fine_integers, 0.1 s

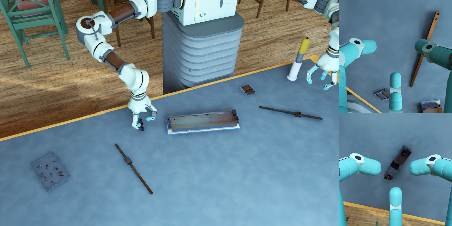R 388 -447 30, 0 0 -100, -17 -99 0, 42, tips 0 -29 133, 25 14 133, -25 15 133. L 548 329 140, 0 0 -100, 100 0 0, 59, tips 0 38 146, 33 -19 147, -32 -19 147. Base. Camera 1216 -636 986, -63 24 -73, 36 93 0
38751,-44728,2991,-31276,2700,-69,4200,0,-2906,13264,2471,1432,13266,-2533,1491,13255,54771,32865,14016,-22225,-22139,-1,5929,0,3798,14634,3258,-1888,14654,-3224,-1875,14655,0,0,0

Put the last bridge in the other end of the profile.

38634,-45198,3103,-31284,2701,-42,4211,0,-2864,13282,2485,1487,13227,-2555,1492,13267,54799,32864,14001,-22220,-22137,0,5966,0,3771,14653,3287,-1897,14660,-3248,-1896,14662,5,0,4
